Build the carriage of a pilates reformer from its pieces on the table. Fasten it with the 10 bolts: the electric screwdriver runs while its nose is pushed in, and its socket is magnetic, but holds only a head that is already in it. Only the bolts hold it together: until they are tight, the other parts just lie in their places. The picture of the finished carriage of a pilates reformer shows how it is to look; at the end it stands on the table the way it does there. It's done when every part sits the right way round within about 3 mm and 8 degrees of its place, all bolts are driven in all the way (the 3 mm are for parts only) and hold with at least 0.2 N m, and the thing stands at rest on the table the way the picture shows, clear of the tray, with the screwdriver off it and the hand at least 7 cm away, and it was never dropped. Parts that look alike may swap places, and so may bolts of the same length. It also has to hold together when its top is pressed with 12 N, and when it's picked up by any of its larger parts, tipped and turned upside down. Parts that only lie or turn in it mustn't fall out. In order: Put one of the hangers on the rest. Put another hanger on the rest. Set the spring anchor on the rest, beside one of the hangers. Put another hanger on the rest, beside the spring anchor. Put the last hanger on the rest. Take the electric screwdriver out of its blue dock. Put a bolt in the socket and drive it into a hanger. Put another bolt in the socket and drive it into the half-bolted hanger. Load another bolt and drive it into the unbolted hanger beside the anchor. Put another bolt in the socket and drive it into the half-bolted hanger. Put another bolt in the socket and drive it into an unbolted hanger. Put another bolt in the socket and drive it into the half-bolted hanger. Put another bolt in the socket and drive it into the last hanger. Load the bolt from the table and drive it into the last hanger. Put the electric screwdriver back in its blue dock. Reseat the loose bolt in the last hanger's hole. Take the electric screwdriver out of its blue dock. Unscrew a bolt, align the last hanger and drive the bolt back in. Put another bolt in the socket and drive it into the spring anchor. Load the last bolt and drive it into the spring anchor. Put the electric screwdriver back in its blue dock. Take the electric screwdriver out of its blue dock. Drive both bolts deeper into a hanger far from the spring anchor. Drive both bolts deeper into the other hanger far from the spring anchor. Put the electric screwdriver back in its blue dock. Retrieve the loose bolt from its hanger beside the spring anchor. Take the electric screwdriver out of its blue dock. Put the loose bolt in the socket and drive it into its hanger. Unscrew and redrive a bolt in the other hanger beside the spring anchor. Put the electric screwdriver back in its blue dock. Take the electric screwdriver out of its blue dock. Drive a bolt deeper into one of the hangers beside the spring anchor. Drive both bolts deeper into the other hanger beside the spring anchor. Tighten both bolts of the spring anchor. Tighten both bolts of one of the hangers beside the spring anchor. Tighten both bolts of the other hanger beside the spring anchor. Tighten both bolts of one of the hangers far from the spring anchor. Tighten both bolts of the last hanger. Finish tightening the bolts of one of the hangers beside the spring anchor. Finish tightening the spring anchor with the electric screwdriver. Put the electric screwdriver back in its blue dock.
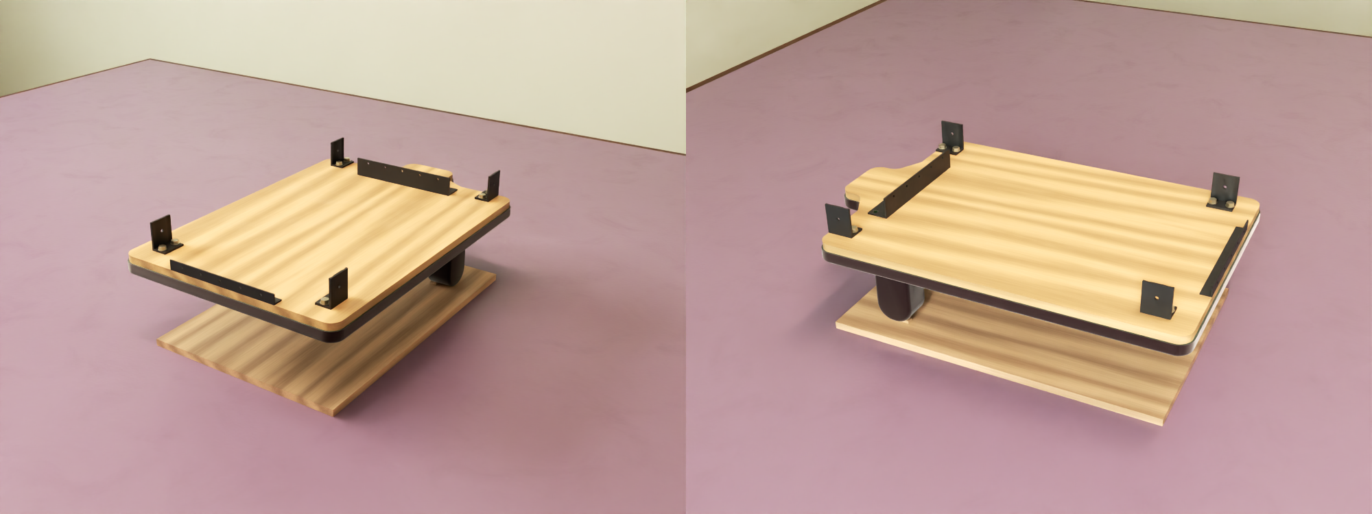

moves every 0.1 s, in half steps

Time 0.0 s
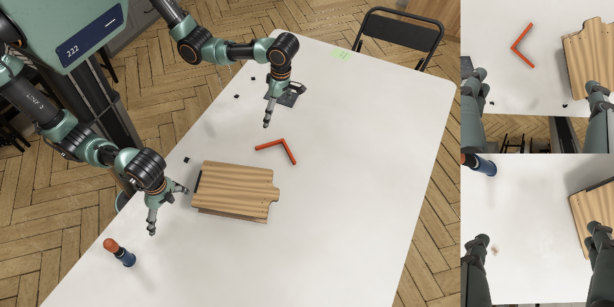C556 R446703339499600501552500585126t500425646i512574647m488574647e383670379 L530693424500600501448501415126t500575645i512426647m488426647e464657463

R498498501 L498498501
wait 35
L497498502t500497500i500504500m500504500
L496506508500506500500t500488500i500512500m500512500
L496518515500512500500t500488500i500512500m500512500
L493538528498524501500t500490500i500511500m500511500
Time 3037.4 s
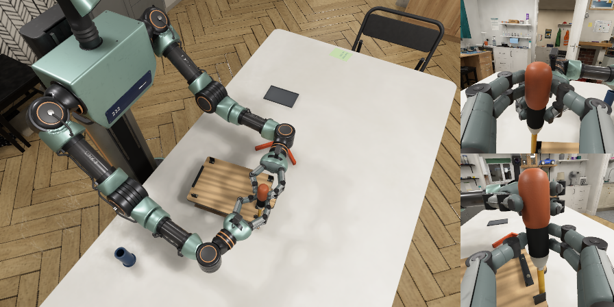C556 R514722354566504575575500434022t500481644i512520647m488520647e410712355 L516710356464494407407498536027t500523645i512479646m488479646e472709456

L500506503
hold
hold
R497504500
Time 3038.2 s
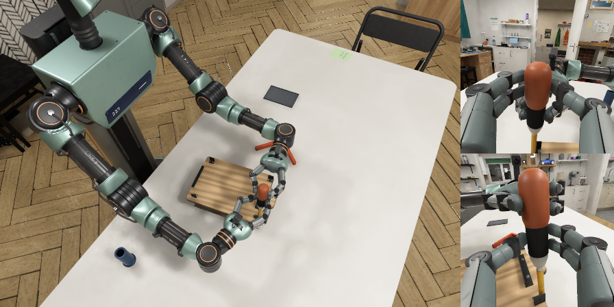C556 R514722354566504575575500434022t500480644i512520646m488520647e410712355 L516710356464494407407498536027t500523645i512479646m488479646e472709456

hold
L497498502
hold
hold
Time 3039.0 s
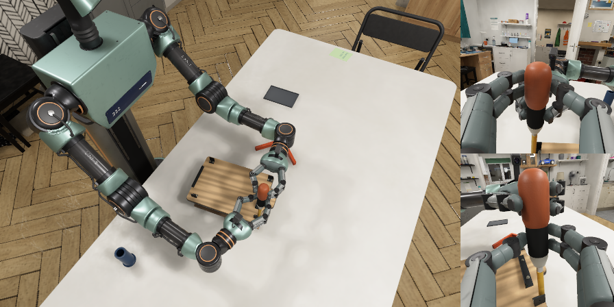C556 R514721353566505575575501434022t500480644i512520646m488520647e410712355 L516709356464495407407498536027t500523645i512479646m488479646e472709456

hold
hold
R497500500
R497502500 L498502504
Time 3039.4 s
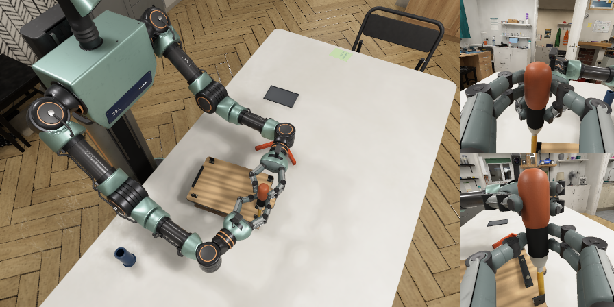C556 R514721353566505575575500434022t500480644i512520646m488520647e410712355 L516709356464495407407498536027t500523645i512479646m488479646e472709456

R497506500 L498506504
R497508500 L500510503
L500508503i500527488
Rt500530485
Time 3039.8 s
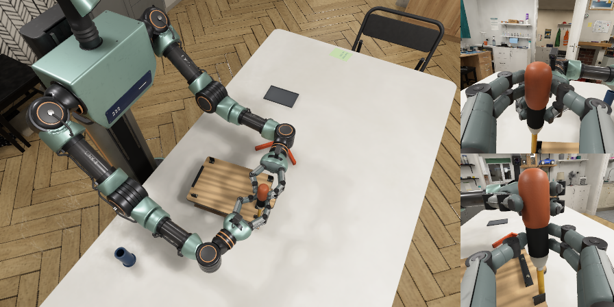C556 R514722353566504575575500434022t500481644i512520647m488520647e410712355 L516710356464494407407498536027t500523645i512479646m488479646e472709456

Li500526489m500525490
hold
hold
hold
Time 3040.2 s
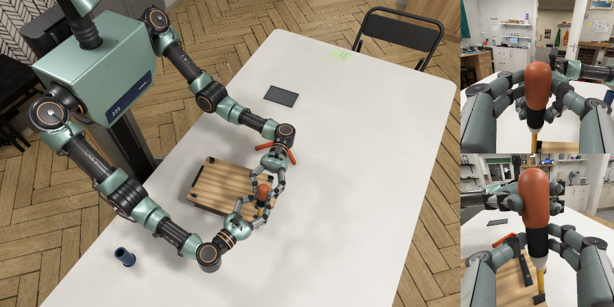C556 R514722354566504575575500434023t500480644i512520646m488520647e410712355 L516710356464494407407498536027t500523645i512479646m488479646e472709456

hold
R497496500 L500498503
R497492500 L500494503
R497492500 L500494503
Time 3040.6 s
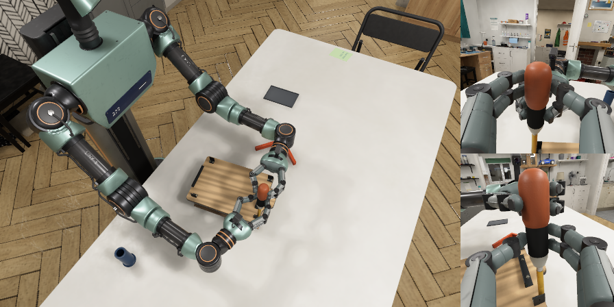C556 R514722354566505575575500434023t500480644i512520646m488520647e410712355 L516710356464494407407498537027t500523645i512479646m488479646e472709456

R497494500 L500496503
hold
L498498504
hold
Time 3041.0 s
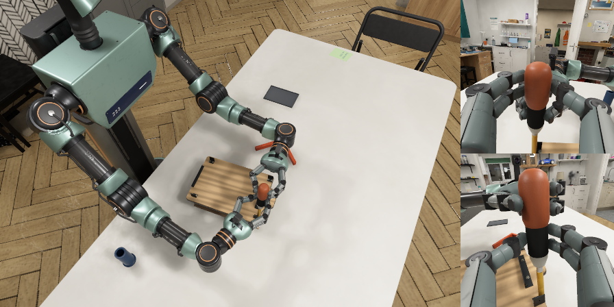C556 R514721353566505575575501434023t500480644i512519646m488520647e410712355 L516709356464495407407498537027t500523645i512479646m488479646e472709456

hold
hold
hold
R497498500500498500500t500521491i500481493m500481493 L500498503500498500500
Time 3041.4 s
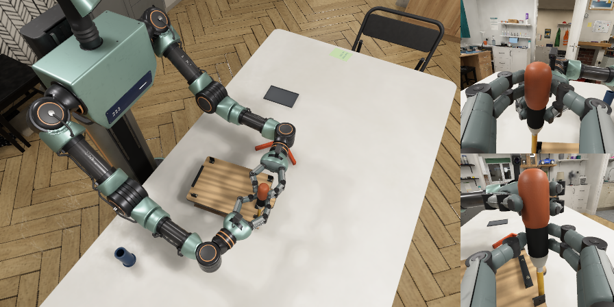C556 R514721354566505575575501434023t500480644i512519646m488520647e410712355 L516709356464495407407498536027t500523645i512479646m488479646e472709456

R499498498500492500500t500505499i500495499m500495499 L497498502500492500500
R499496498500488500500t500499500i500501500m500501500 L495496504500488500500
R497496500t500498500i500502500m500502500 L495496504499490498500i500527488
Rt500498500i500504500m500504500 Lm500526490
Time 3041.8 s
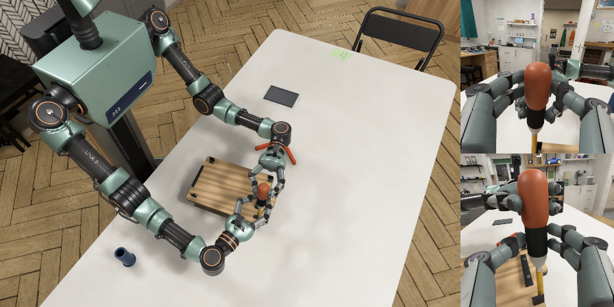C556 R514721353562504579579501438027t500477645i512521647m488521647e414707353 L516709356469495405405498531027t500523644i512479646m488479646e469713457

R497496502t500496500i500506500m500506500
R498494504t500491500i500508500m500508500
Rt500493500 L497494502
R498494504t500496500
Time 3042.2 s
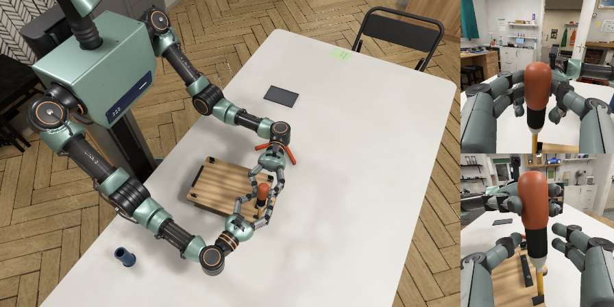C556 R514721353562505579579501438042t500470645i512528647m488528647e413708353 L516709356470495405405498530027t500523644i512479646m488479646e468714457

R497494502 L498492501
L498490501
R497492502 L500488503
L498488504
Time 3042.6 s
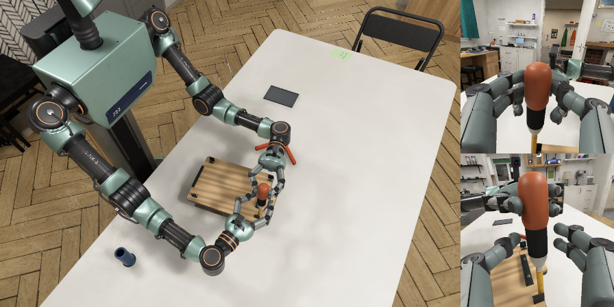C556 R514720353562505579579501438044t500469645i512530647m488530647e413708353 L516709356470495405405498530027t500523644i512479646m488479646e468714457

R497490502500504500500 L498486504498504501500
R495490504500506500500 L497486502498508501500
R495492504500508500500 L498486501500510500500
R497492502500508500500 L498494501500508500500
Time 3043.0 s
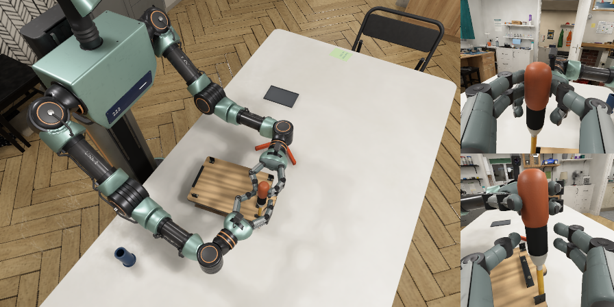C556 R514719353564505576576501436044t500469645i512530647m488530647e411711354 L516707356466494406406498534027t500523644i512479646m488479646e471711457

L500496503
hold
hold
hold
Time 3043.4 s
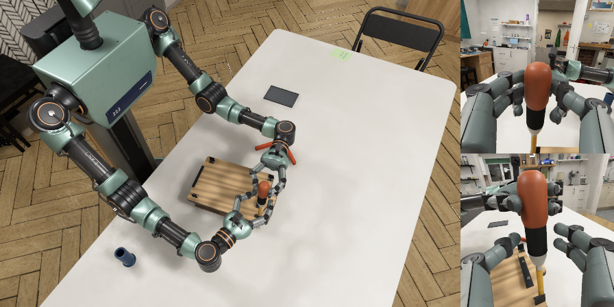C556 R514718353566505575575501434044t500469645i512530647m488530647e410712355 L516707356464494407407498536027t500523644i512479646m488479646e472710456

hold
hold
hold
hold
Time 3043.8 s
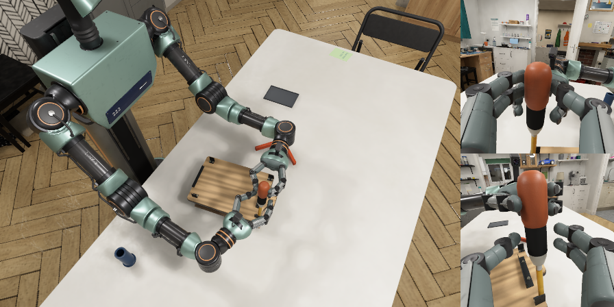C556 R514718353566505575575501434044t500469645i512530647m488530647e410712355 L516707356464494407407498536027t500523644i512479646m488479646e472710456

hold
hold
hold
hold
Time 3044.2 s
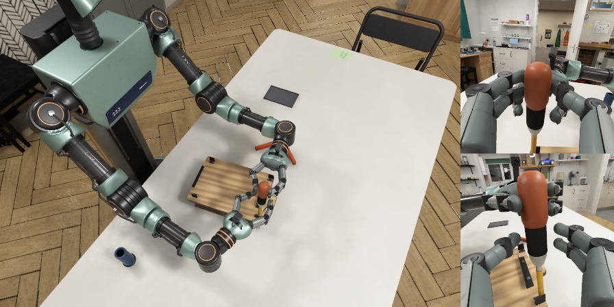C556 R514718353566505575575501434044t500469645i512530647m488530647e410712355 L516707356464494407407497536027t500523644i512479646m488479646e472710456

hold
hold
hold
hold
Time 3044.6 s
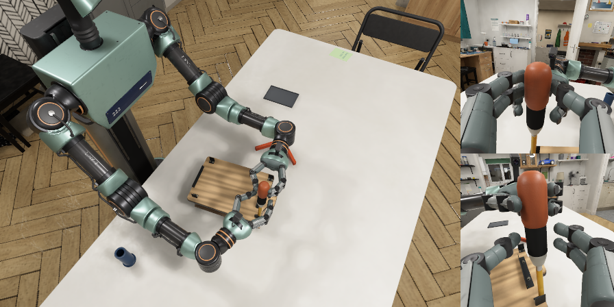C556 R514718353566505575575501434044t500469645i512530647m488530647e410712355 L516707356464494407407497536027t500523644i512479646m488479646e472710456

hold
hold
hold
hold
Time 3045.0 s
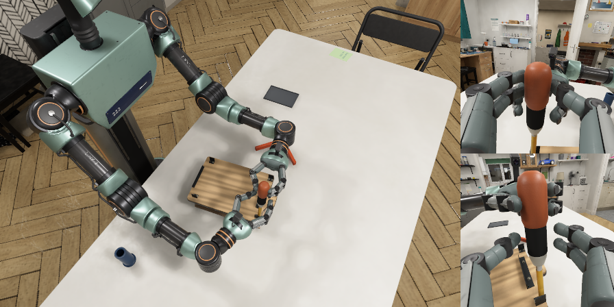C556 R514718353566505575575501434044t500469645i512530647m488530647e410712355 L516707356464494407407497536027t500523644i512479646m488479646e472710456

hold
hold
hold
hold
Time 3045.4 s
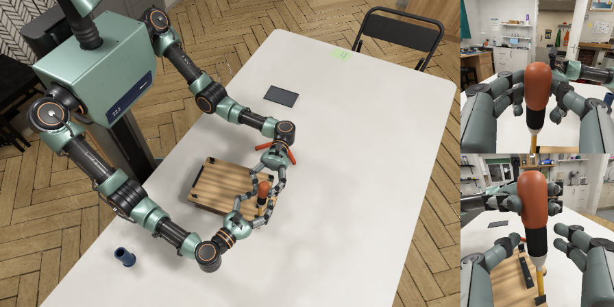C556 R514718353566505575575501434044t500469645i512530647m488530647e410712355 L516707356464494407407497536027t500523644i512479646m488479646e472710456

hold
hold
hold
hold
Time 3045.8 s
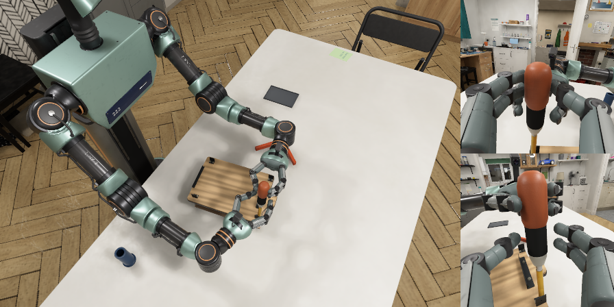C556 R514718353566505575575501434044t500469645i512530647m488530647e410712355 L516707356464494407407497536027t500523644i512479646m488479646e472710456

hold
hold
hold
hold
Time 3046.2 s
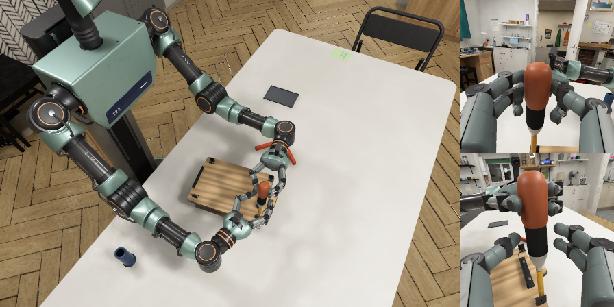C556 R514718353566505575575501434044t500469645i512530647m488530647e410712355 L516707356464494407407497536027t500523644i512479646m488479646e472710456

hold
hold
hold
hold
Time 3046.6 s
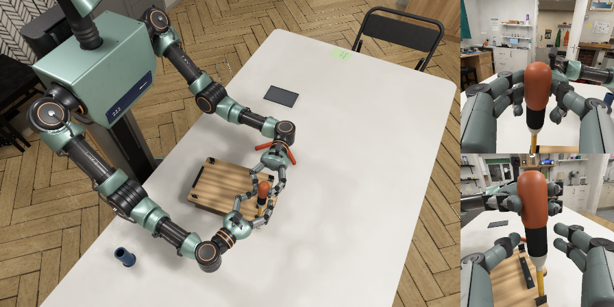C556 R514718353566505575575501434044t500469645i512530647m488530647e410712355 L516707356464494407407497536027t500523644i512479646m488479646e472710456

hold
hold
hold
hold
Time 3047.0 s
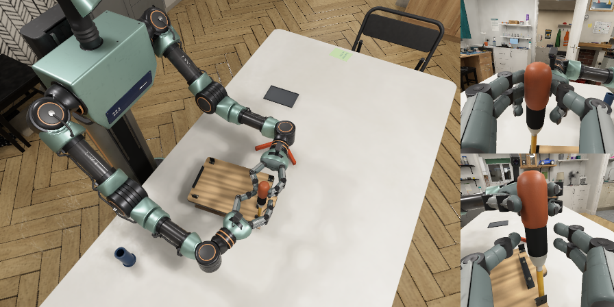C556 R514718353566505575575501434044t500469645i512530647m488530647e410712355 L516707356464494407407497536027t500523644i512479646m488479646e472710456

hold
hold
hold
hold
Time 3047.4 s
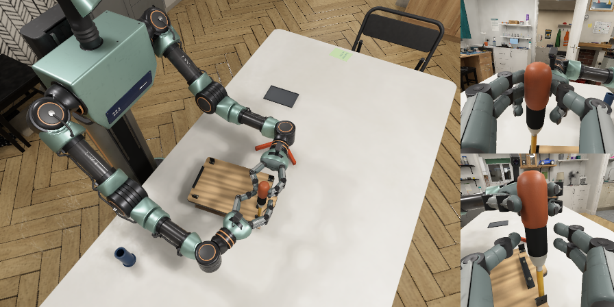C556 R514718353566505575575501434044t500469645i512530647m488530647e410712355 L516707356464494407407497536027t500523644i512479646m488479646e472710456

hold
hold
hold
hold
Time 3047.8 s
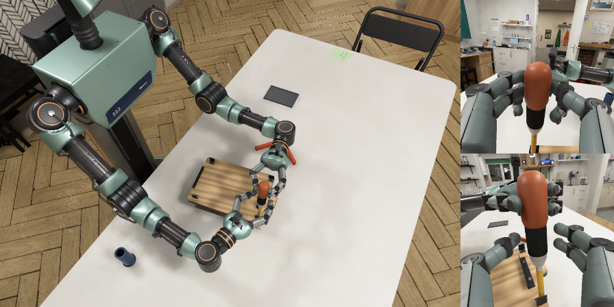C556 R514718353566505575575501434044t500469645i512530647m488530647e410712355 L516707356464494407407497536027t500523644i512479646m488479646e472710456

hold
hold
hold
hold
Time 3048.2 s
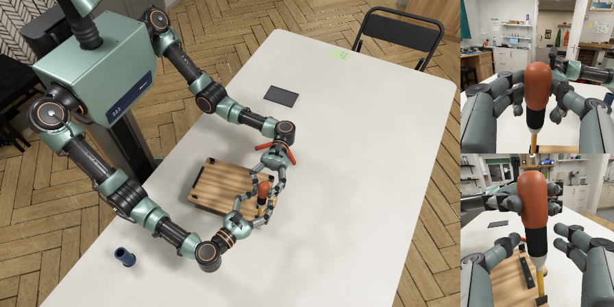C556 R514718353566505575575501434044t500469645i512530647m488530647e410712355 L516707356464494407407497536027t500523644i512479646m488479646e472710456

hold
hold
hold
hold
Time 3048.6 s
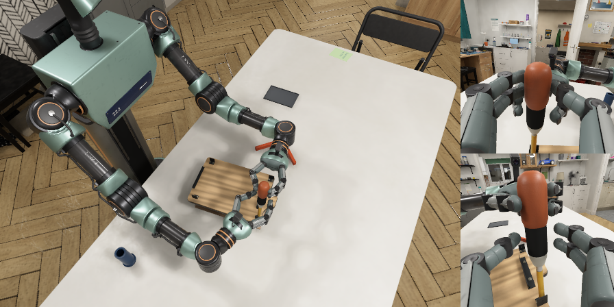C556 R514718353566505575575501434044t500469645i512530647m488530647e410712355 L516707356464494407407497536027t500523644i512479646m488479646e472710456

hold
hold
hold
hold
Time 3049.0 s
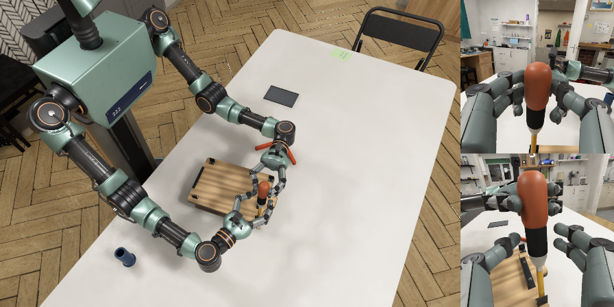C556 R514718353566505575575501434044t500469645i512530647m488530647e410712355 L516707356464494407407497536027t500523644i512479646m488479646e472710456

hold
hold
hold
hold
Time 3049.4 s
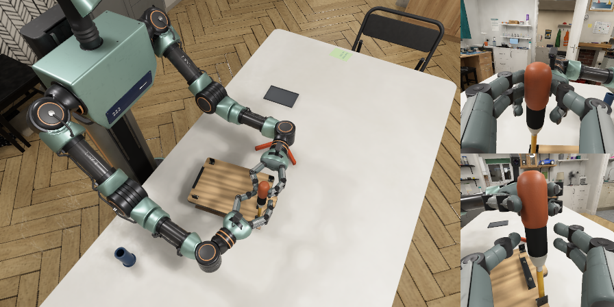C556 R514718353566505575575501434044t500469645i512530647m488530647e410712355 L516707356464494407407497536027t500523644i512479646m488479646e472710456

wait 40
Lt500469485
hold
hold
hold
Rt500498500i500502500m500502500
R498492504t500494500i500506500m500506500 L497490502
R496484505497500500500 L497484502
R492476503499500498500 L493476500503500498500
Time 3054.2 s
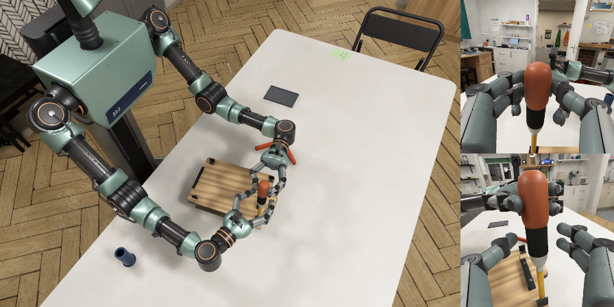C556 R514717353566505575575500434054t500464645i512534647m488535647e410713355 L516705356464494407407497536027t500523644i512479646m488479646e472710456

R487472500500500497500 L486470498506500495500
R484476499502500496500 L482472496508500494500
R483484500504500495500 L479482495508500494500
R487494502504500495500 L484492495506500495500
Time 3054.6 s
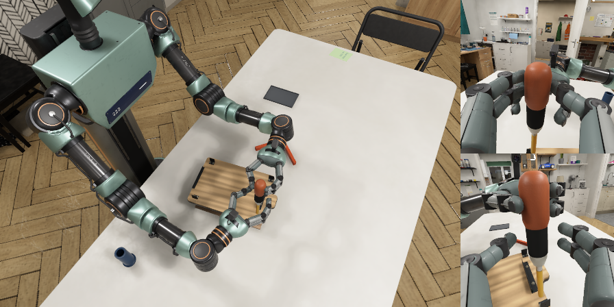C556 R511713353566502575575500434055t500463645i512535647m488535647e407714355 L513701355464501407407499536027t500523644i512479646m488479646e470711455

R491502502 L488500497505500496500
hold
hold
hold
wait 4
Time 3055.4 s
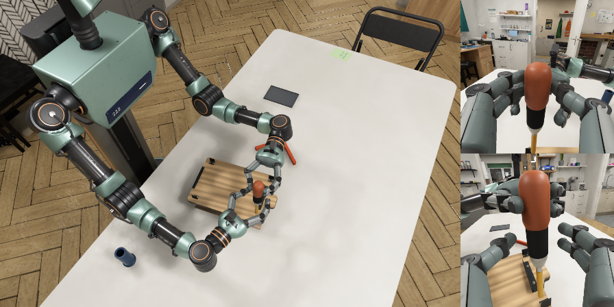C556 R511714353566501575575499434055t500463645i512535647m488535647e407715355 L512702354464503407407499536027t500523644i512479646m488479646e469712455

hold
hold
R497498502
hold
hold
hold
Lm500526489
hold
hold
Li500527487
hold
hold
Li500527488
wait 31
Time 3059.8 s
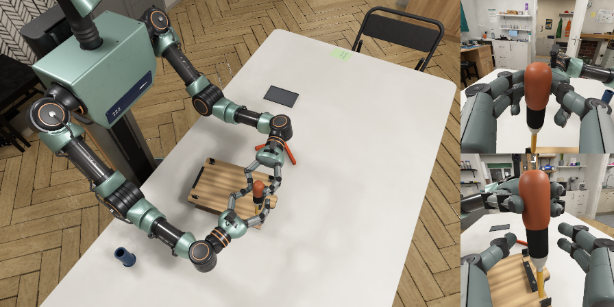C556 R511714353566501575575499434055t500463645i512535647m488535647e406715355 L512702354464503407407499536027t500523644i512479646m488479646e469711455

R498502501t500505500i500495500m500495500 L498502501
R500510503497500500500 L500510503
R498516504t500505500m500495500 L500516503
R498520504t500507499i500494499m500494499 L500518503
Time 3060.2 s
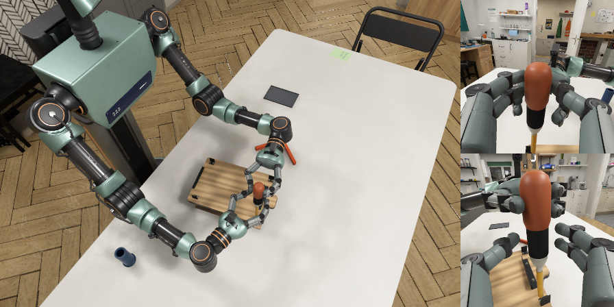C556 R511717353566502575575498434046t500468645i512531647m488531647e407715355 L513705354464503407407500536027t500523644i512479646m488479646e469712455

R497518502498500501500t500514497i500489498m500489498 L497514502
Rt500500501i500500499m500500499 L497506502
Rt500496501i500503500m500503500
hold
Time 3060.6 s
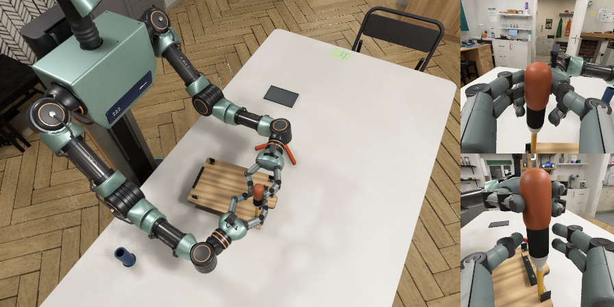C556 R511719353566503575575499434040t500471645i512528646m488528646e407715355 L512707354464503407407499536027t500523644i512479646m488479646e469712455

hold
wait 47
R497498502 L497498502
R495500504
L497500502
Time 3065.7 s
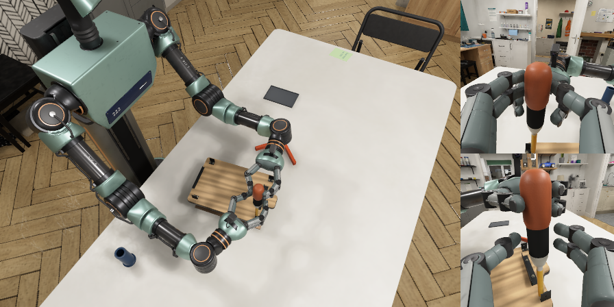C556 R510719353566503575575499434043t500469645i512530646m488530646e406715355 L512707354464503407407499536027t500523644i512479646m488479646e469712455

R497500502 L497500502
R498502501 L497502502
R498502501 L498502504
R498502501 L498502504
